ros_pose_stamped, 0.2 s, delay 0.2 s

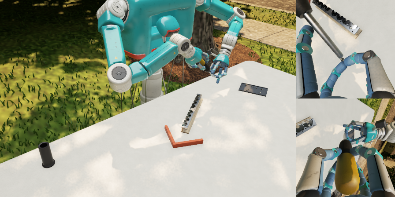R 325 27 229, 3 76 -64, 58 51 63, 26, tips 0 -19 123, 20 0 123, 0 20 123, -19 0 123. L 328 157 113, 17 -65 -74, -97 -26 0, 0, tips 0 5 111, 77 0 121, 0 -6 111, -77 0 121. Base. Camera 1002 -911 734, -64 56 -53, 66 75 0
right_pose: {position: {x: 0.3249, y: 0.0267, z: 0.2288}, orientation: {x: -0.283, y: -0.862, z: -0.405, w: 0.116}}
right_gripper: {position: 0.0262}
right_thumb: {thumb_x: 0.0000, thumb_y: -0.0192, thumb_z: 0.1229}
right_index: {index_x: 0.0202, index_y: 0.0000, index_z: 0.1225}
right_middle: {middle_x: 0.0000, middle_y: 0.0205, middle_z: 0.1232}
right_ring: {ring_x: -0.0194, ring_y: 0.0000, ring_z: 0.1227}
left_pose: {position: {x: 0.3276, y: 0.1568, z: 0.1126}, orientation: {x: 0.741, y: -0.566, z: 0.286, w: 0.221}}
left_gripper: {position: 0.0000}
left_thumb: {thumb_x: 0.0000, thumb_y: 0.0052, thumb_z: 0.1107}
left_index: {index_x: 0.0775, index_y: 0.0000, index_z: 0.1210}
left_middle: {middle_x: 0.0000, middle_y: -0.0058, middle_z: 0.1108}
left_ring: {ring_x: -0.0774, ring_y: 0.0000, ring_z: 0.1208}
base: {forward: 0.0000, left: 0.0000, turn_left: 0.000}

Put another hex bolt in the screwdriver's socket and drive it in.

right_pose: {position: {x: 0.3248, y: 0.0264, z: 0.2296}, orientation: {x: -0.283, y: -0.861, z: -0.406, w: 0.116}}
right_gripper: {position: 0.0114}
right_thumb: {thumb_x: -0.0010, thumb_y: 0.0039, thumb_z: 0.1099}
right_index: {index_x: -0.0118, index_y: 0.0010, index_z: 0.1024}
right_middle: {middle_x: -0.0030, middle_y: -0.0145, middle_z: 0.0981}
right_ring: {ring_x: 0.0146, ring_y: 0.0010, ring_z: 0.0988}
left_pose: {position: {x: 0.3276, y: 0.1554, z: 0.1118}, orientation: {x: 0.741, y: -0.566, z: 0.286, w: 0.221}}
left_thumb: {thumb_x: 0.0000, thumb_y: -0.0068, thumb_z: 0.0997}
left_index: {index_x: 0.0795, index_y: 0.0000, index_z: 0.1200}
left_middle: {middle_x: 0.0000, middle_y: 0.0138, middle_z: 0.0923}
left_ring: {ring_x: -0.0794, ring_y: 0.0000, ring_z: 0.1198}
